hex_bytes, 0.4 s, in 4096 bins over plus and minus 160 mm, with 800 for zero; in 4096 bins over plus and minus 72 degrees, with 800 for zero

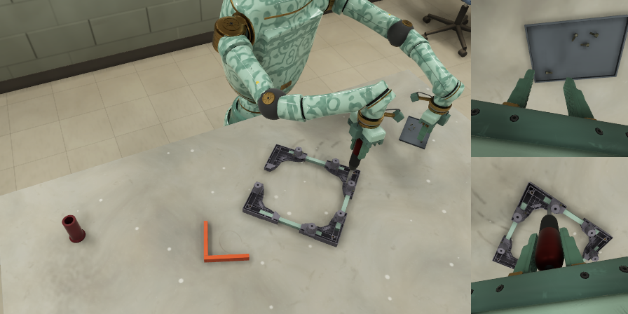R 372 897 814, -1 100 -1, 36 0 -93, 32. L 691 1039 1027, 0 100 0, 74 0 67, 46. Base. Camera 1086, 0 75 66, 100 0 0

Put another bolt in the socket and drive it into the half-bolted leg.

7EB7F57FE800800800FFF800800800800800800953800800800
